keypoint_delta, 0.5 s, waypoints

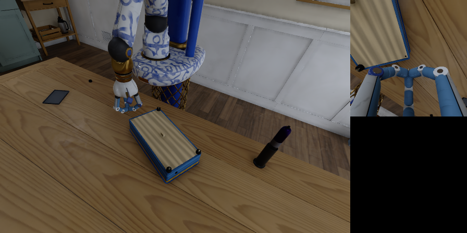R -152 469 525, 0 100 0, -99 0 15, 1, tips 0 -8 132, 7 5 132, -6 4 132. Base. Camera 577, 6 68 73, 100 -9 0

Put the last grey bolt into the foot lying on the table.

R374495631496500502505500501t500501499i496497497m505500498 B500500500
